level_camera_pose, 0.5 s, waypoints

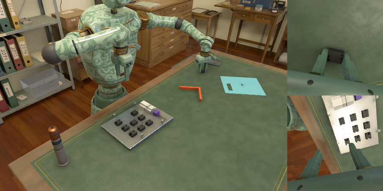R -105 526 935, 0 100 0, 64 0 -76, 60. L 419 760 1419, 0 100 0, -95 0 -32, 32. Base. Camera 775, 0 57 82, 100 1 0
R474632484500600500564500424060 L605690605500600500405500468032 B500500500

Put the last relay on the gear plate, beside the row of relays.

L604676603499600498405498469021
